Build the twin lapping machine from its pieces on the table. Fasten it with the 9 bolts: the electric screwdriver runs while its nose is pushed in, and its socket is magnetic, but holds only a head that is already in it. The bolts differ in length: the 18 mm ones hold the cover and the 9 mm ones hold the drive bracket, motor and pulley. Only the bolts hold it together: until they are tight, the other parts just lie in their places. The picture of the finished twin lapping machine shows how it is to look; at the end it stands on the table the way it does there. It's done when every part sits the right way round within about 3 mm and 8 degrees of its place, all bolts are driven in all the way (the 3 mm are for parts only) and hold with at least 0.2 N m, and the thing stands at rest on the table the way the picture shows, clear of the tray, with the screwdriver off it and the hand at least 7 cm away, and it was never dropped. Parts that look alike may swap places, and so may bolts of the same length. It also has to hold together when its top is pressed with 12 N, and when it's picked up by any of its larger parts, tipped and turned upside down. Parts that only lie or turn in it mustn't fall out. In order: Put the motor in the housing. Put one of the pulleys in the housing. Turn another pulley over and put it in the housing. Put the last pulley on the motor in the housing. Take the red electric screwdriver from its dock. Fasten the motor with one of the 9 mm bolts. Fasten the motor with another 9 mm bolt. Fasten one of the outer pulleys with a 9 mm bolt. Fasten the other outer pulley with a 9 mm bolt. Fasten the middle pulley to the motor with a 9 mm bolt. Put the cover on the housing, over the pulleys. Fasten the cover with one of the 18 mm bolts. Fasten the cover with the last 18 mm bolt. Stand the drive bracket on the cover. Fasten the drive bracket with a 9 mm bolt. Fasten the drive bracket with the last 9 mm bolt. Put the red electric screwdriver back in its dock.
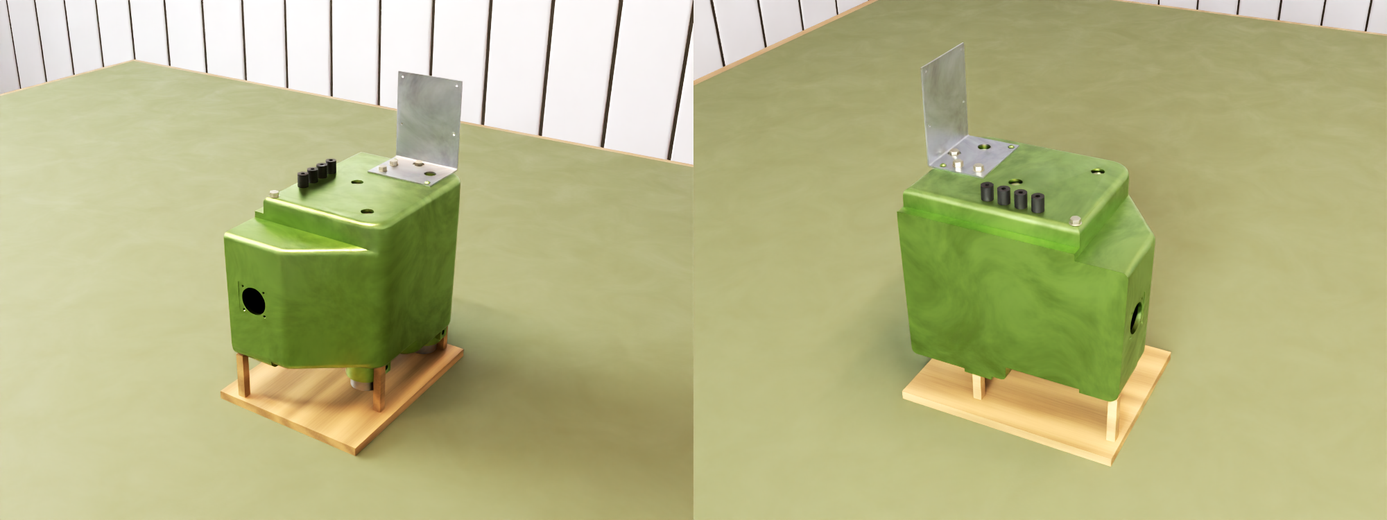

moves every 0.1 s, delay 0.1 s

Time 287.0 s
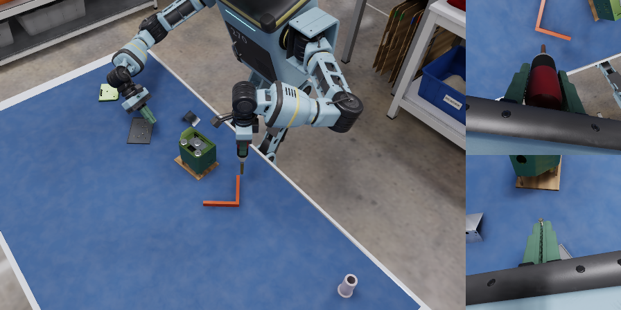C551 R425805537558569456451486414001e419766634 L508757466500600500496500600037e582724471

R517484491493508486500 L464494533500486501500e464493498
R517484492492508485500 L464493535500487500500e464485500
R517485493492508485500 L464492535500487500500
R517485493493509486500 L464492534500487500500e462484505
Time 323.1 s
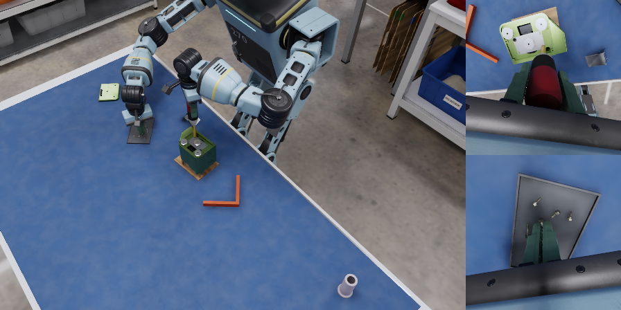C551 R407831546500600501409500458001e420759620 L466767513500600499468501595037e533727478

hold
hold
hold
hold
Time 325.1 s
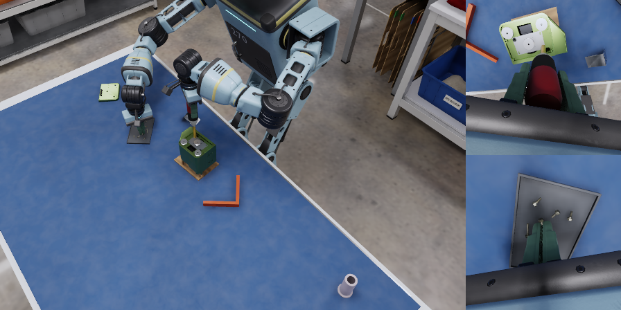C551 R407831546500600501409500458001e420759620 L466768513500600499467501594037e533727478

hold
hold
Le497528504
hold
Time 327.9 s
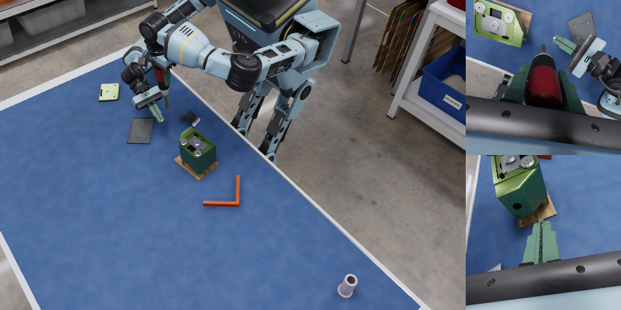C551 R434800533553553434421503439001e421772644 L441745529500600500423500563037e510706497

R516482493485496490500
R514482493486496491500
R510486495489498493500
R507492497493499495500
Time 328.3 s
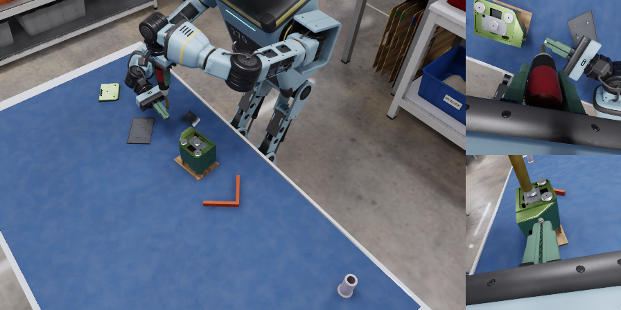C551 R440792530562529428424501435001e426778644 L441746529500600500423500563037e510706497

R504495499496499497500
hold
hold
hold
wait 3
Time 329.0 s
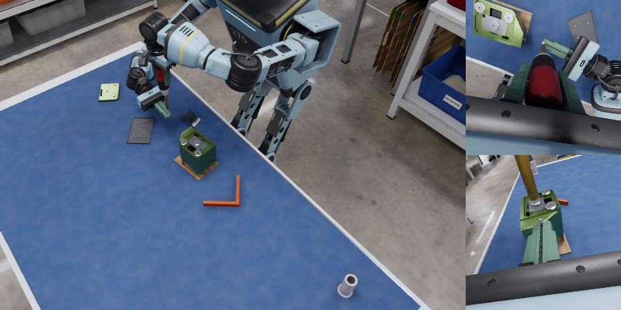C551 R441790529564524427425500434001e429781643 L441746529500600500423500563037e510706497

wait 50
L500500500
L500505500
L499511500
L500513500
L501512500
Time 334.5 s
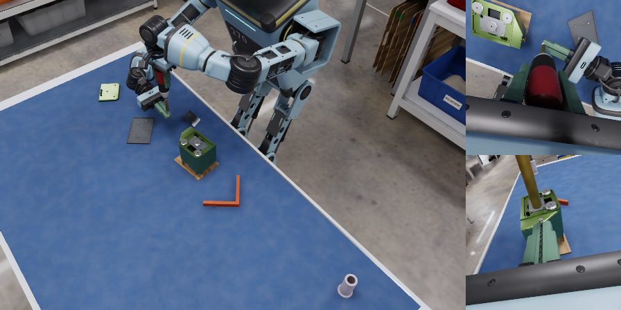C551 R441790529564524427425500434001e428781643 L441749529500600500423500563037e510708496

L501507500
L500503500
L500501500
hold
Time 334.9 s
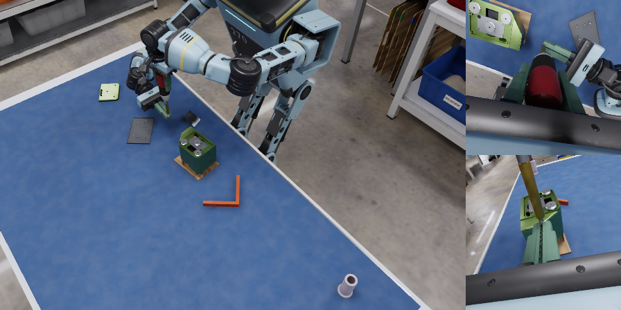C551 R441790529564524427425500434001e428781643 L441752529500600500423500563037e510710495

L501500500
hold
hold
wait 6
L500499501500506500500
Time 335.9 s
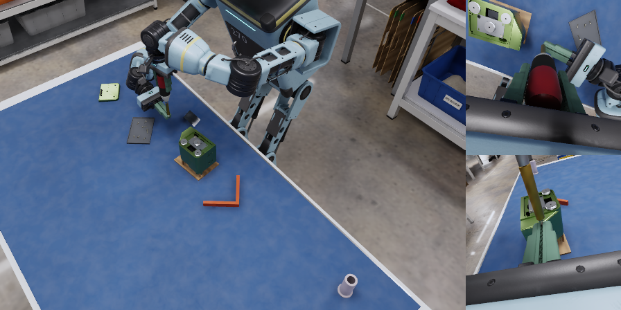C551 R441790529564524427425500434001e428781643 L442753529500600500423500563037e510710495

L500499501500514500500
L500500500500518500500
L501500500500518500500
L501500500500518500500
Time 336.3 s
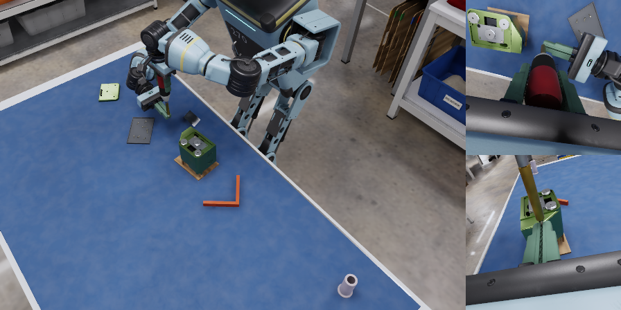C551 R441790529564524427425500434001e428781643 L441753529500600500434500575037e510711495

R500499500 L500500501500519500500
L499501501500519500500
L498500501500518500500
L499500499500518500500
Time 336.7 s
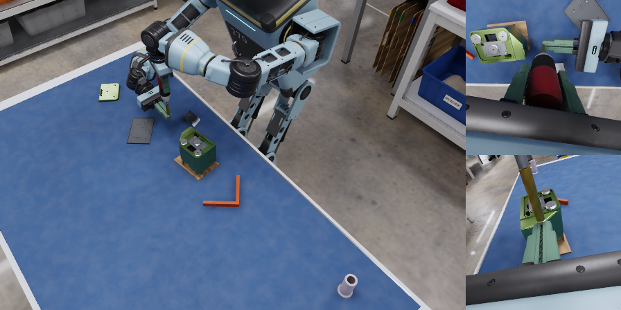C551 R441791529564524427425500434001e428781643 L441753529500600500458500591037e510711495

L500500499500519500500
R501499500 L501500499500519500500
L502500500500518500500
L501500501500518500500
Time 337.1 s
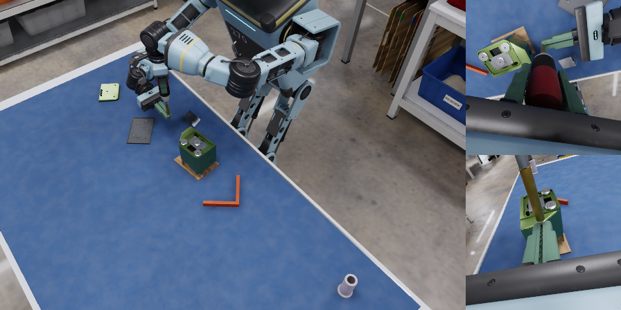C551 R441791529564524427425500434001e428781643 L441753529501600500481500598037e509712496

L500500501500518500500
L499500501500519500500
L500500500500517500500
L500499500500499500500
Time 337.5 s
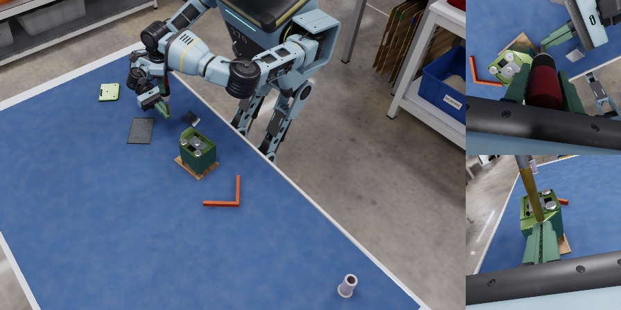C551 R441790529564524427425500434001e428781643 L441753529500600500508500600037e509712496

L500498500500476500500
L500499500500464500500
L500500500500461500500
L501500500499460500500
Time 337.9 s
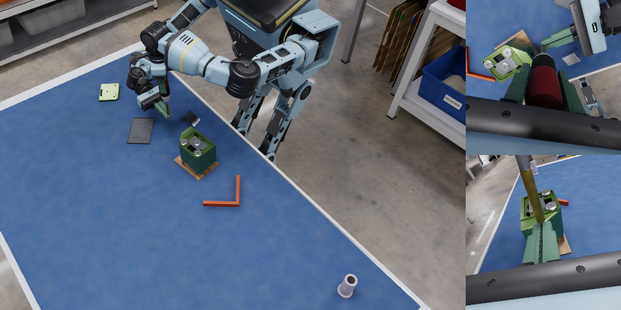C551 R441790529564524427425500434001e428781643 L441753529501600500488500599037e509712495

L501499500499460500500
L500499500500460500500
L500500500500465500500
L500500500500480500500
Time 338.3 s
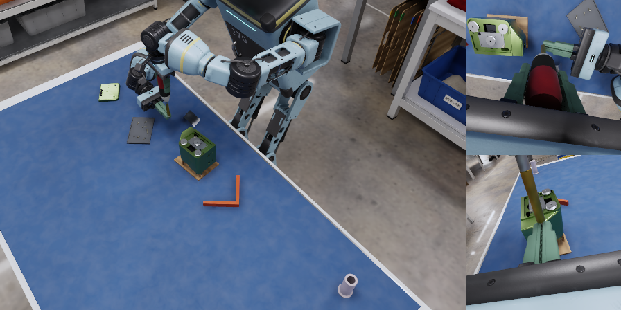C551 R442790529564524427425500434001e428781643 L441754529501600500434500576037e510711495

hold
hold
hold
Le499506500
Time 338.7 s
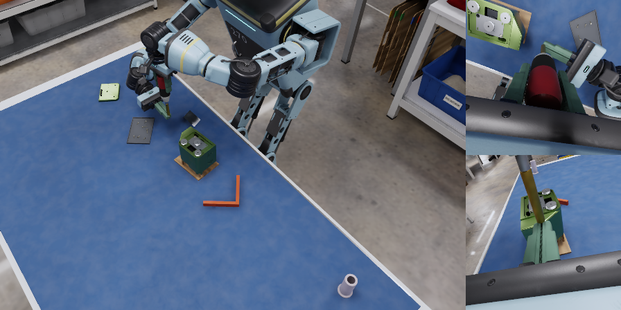C551 R441790529564524427425500434001e428781643 L441754529501600500422500563037e510711495

hold
hold
hold
R500500500499500500515
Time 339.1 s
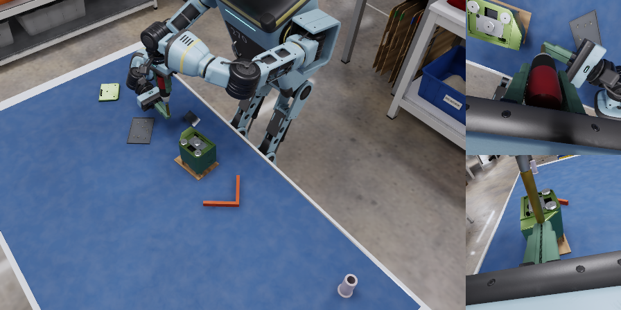C551 R441790529564524427425500434001e428781643 L441754529500600500422500563037e509713495

R500500500499500500513
hold
hold
hold
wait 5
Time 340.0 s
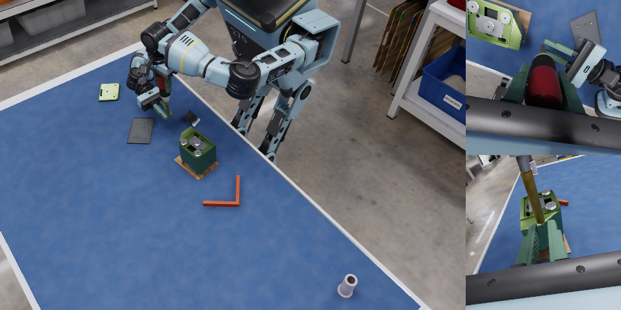C551 R441790529564523427425500434014e429781643 L441754529501600500422500563037e509713495

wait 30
R498499503 L500498500
R495497507 L500497501
R489496513501500500500 L501494500
R485496517502501500500 L502493498500501500500
R483498515504503500500 L507495493500504500500
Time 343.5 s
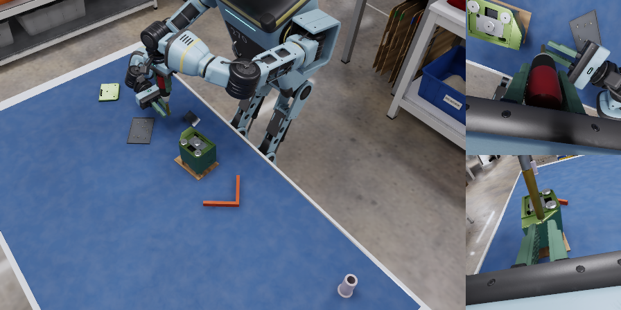C551 R439790532564524427425500434014e428780646 L442753529501600500422500563037e509712495

R484503512506505500500 L513498487500507500500
R486508507510507501500 L521502478500510500500
R489512503513510501500 L526506472500513500500
R489514501514511501500 L530509468500516500500
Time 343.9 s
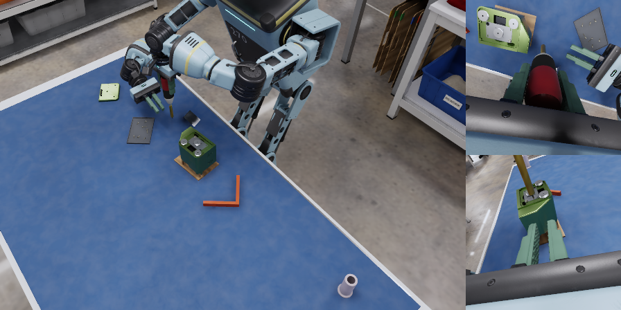C551 R432791538559531425420506440014e425777652 L447752523500600500429500570037e515713490

R489516501515511501500 L532509467500517500500
R489515500515511502500 L533510467500517500500
R489515501515511502500 L532509468500516500500
R489515501515511501500 L529508470500515500500
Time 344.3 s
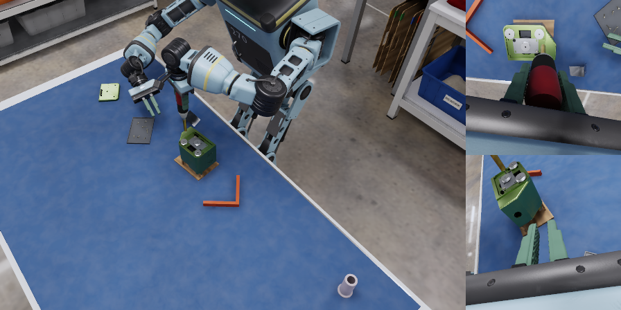C551 R427797538545549425411515456014e421772654 L460757510500600500448500585037e530717480

R489515501515511501500 L525507473500513500500
R489516501515511501500 L517505480500509499500
R489515501515511501500 L511502488500506499500
R489515502515511501500 L505500495
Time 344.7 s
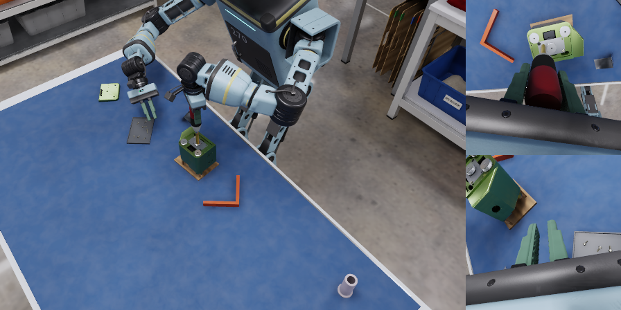C551 R423803538532565432405521475014e418768652 L471760498500600500465500594037e543720474

R489514502515511501500
R490514502515511502500
R490514502515511502500
R490514502515511501500
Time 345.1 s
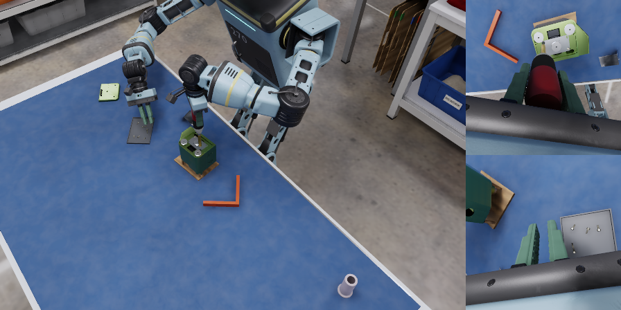C551 R418810539521580443403522496014e416764646 L472761497500600500468500595037e544720474

R490514503515512501500
R490513503515511502500
R490513504516511502500
R490513503515511501500
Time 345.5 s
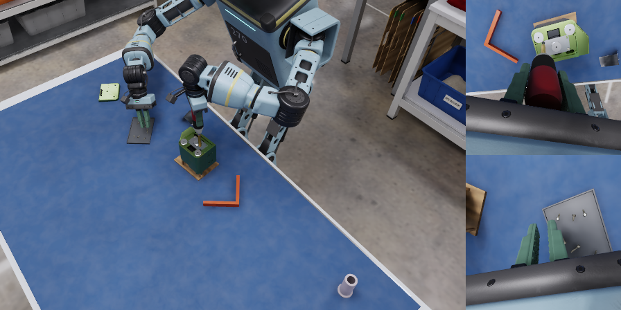C551 R414816540511591460403519517014e416762638 L472761497500600500467500595037e544720474

R491514503515511501500
R491513503515511501500
R491512503515511501500
R491510503514510502500
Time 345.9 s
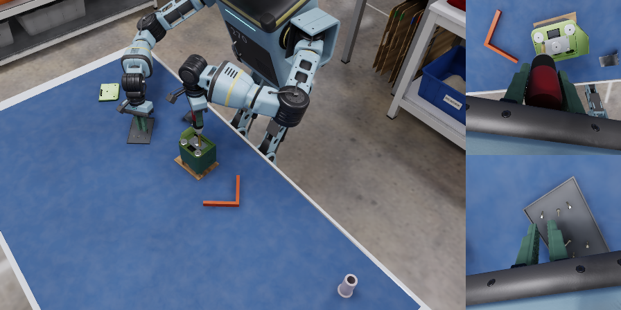C551 R410821541504598480408511537014e418760628 L472761497500600500467500595037e544720474

R493510503513509502500
R495507502509507501500
R497504502506504500500
R498501501503502500500
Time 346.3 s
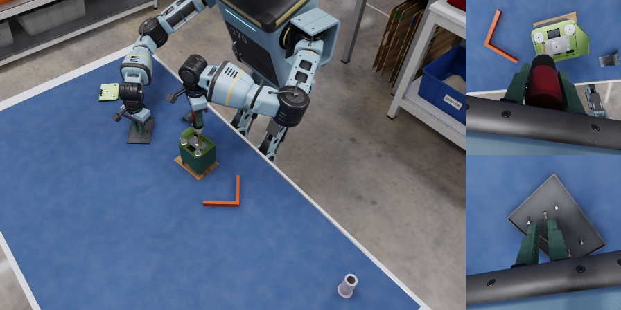C551 R407825542501600498413502550014e421759618 L472761497500600500467500595037e544720474

R500500500
hold
hold
hold
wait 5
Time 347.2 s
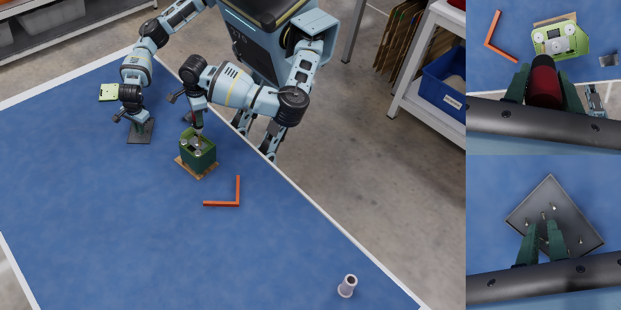C551 R406826542501600501414500551014e422758616 L472761497500600500467500595037e544720474

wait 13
R500502501
R499503501500501500503
R499505501
R499505500500501500500
R500506501500501500495
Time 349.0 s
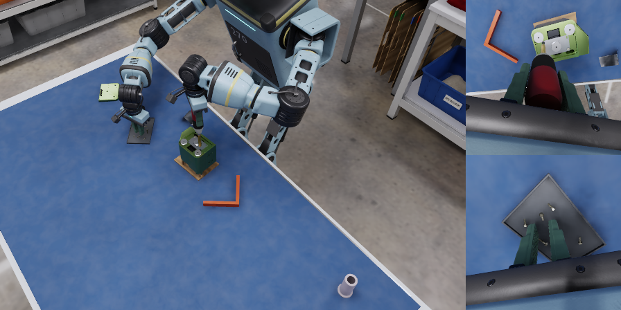C551 R406827542501600501415500552017e422759616 L472761497500600500467500595037e544720474

R500505501
R500506501
R500505500500501500500
R500506500
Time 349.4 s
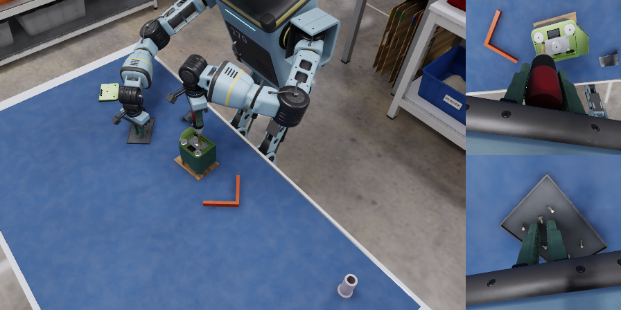C551 R406829543501600501415500553012e423760616 L472761497500600500467500595037e544720474

R500506500
R500505500
R500500500
hold
